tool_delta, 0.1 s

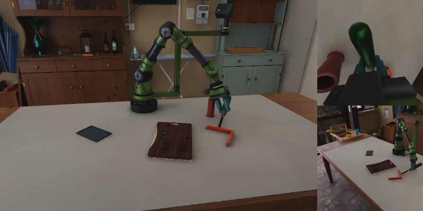R 353 437 1064, 34 92 -22, 69 -40 -61, 33. Camera 507, 0 36 93, 100 0 0

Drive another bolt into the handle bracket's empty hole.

R503500499500500500467
